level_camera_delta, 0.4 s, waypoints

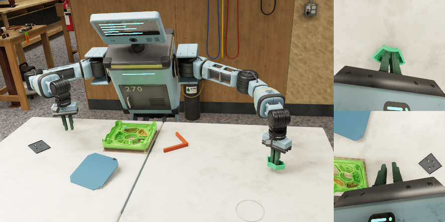R -515 711 1396, 1 100 0, -99 0 -10, 16. L 406 819 1178, 0 100 0, -61 0 79, 6. Base. Camera 868, -3 42 91, 100 7 0

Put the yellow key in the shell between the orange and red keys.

R500500500500500500500 L445450524500516501494 B500500500
